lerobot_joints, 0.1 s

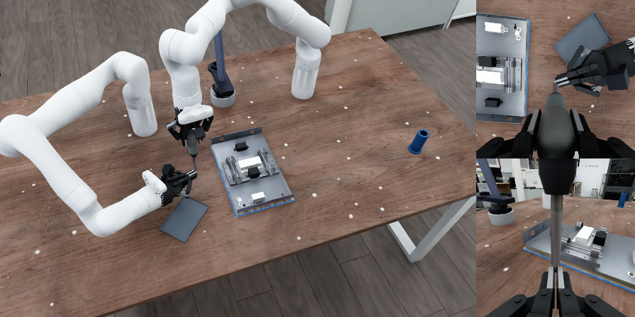R joints -49 82 -52 91 -2 74 126, 393 -233 83, -45 85 -26, 88 47 1, 2. L joints 73 50 41 46 -31 90 -50, 382 -211 247, 1 -1 -100, 9 -100 1, 34. Camera 1131 -337 1096, -58 21 -78, 32 95 1
{"right_j1.pos": -48.8, "right_j2.pos": 82.1, "right_j3.pos": -52.3, "right_j4.pos": 91.0, "right_j5.pos": -2.0, "right_j6.pos": 74.2, "right_j7.pos": 125.9, "right_grip.pos": 2, "left_j1.pos": 73.3, "left_j2.pos": 50.4, "left_j3.pos": 41.1, "left_j4.pos": 46.2, "left_j5.pos": -30.5, "left_j6.pos": 90.4, "left_j7.pos": -50.0, "left_grip.pos": 40}

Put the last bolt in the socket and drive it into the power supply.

{"right_j1.pos": -48.8, "right_j2.pos": 82.2, "right_j3.pos": -52.4, "right_j4.pos": 91.0, "right_j5.pos": -2.2, "right_j6.pos": 74.3, "right_j7.pos": 125.9, "right_grip.pos": 0, "left_j1.pos": 74.2, "left_j2.pos": 50.9, "left_j3.pos": 43.9, "left_j4.pos": 46.0, "left_j5.pos": -32.5, "left_j6.pos": 91.1, "left_j7.pos": -62.5, "left_grip.pos": 0}
